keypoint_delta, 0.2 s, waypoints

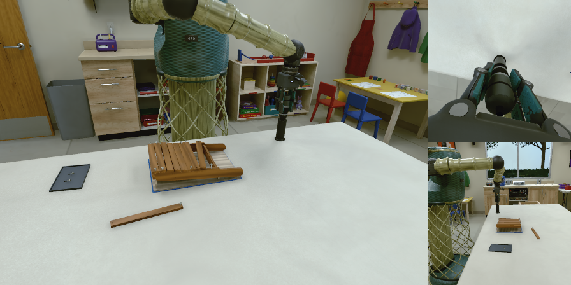R 313 360 1082, -1 100 1, -96 0 -28, 35. Base. Camera 517, 1 45 89, 100 -2 0

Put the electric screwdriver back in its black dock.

R500499500490501497508500502 B500500500
